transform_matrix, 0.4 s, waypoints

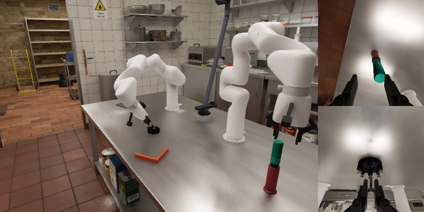R 472 -17 93, -60 -9 -79, 14 -99 0, 13. L 303 737 254, 0 0 -100, 34 -94 0, 56. Camera 1022 1077 584, -48 -82 -31, -86 51 -2
right matrix: 0.786 0.142 -0.602 0.472 0.112 -0.990 -0.087 -0.017 -0.609 0.000 -0.794 0.093; gripper: 0.013
left matrix: 0.940 0.342 -0.001 0.303 0.342 -0.940 -0.002 0.737 -0.002 0.001 -1.000 0.254; gripper: 0.056

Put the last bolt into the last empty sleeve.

right matrix: 0.786 0.144 -0.601 0.473 0.118 -0.990 -0.082 -0.012 -0.607 -0.006 -0.795 0.072; gripper: 0.000
left matrix: 0.940 0.340 0.001 0.304 0.340 -0.940 -0.001 0.737 0.001 0.002 -1.000 0.254
